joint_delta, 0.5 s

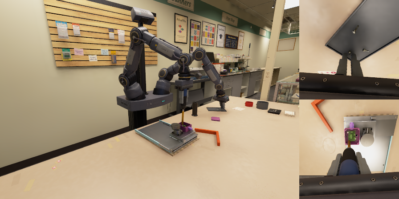R joints -20 42 -5 84 -18 61 20, 520 -98 967, -1 -1 -100, 10 -99 1, 32. L joints 10 55 -38 88 -6 19 56, 463 525 781, 6 34 -94, -98 19 1, 8. Torso joints 529. Base. Camera 997 -693 1163, -78 58 -24, 60 80 -4

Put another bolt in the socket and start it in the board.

R502504499497499497499490 L500500500500500500500501 B500500500
